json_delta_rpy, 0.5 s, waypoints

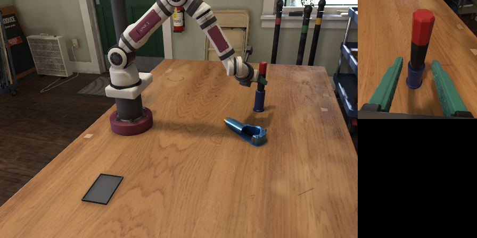R 469 205 144, 29 81 -51, 94 -33 1, 47. Camera 508 -885 581, -29 82 -49, 95 30 -5

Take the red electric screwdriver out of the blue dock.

{"arm": {"position": {"x": 13.2, "y": 31.4, "z": -19.7}, "rotation": {"roll": 0.6, "pitch": 0.0, "yaw": 10.3}, "grip": 0.56}}
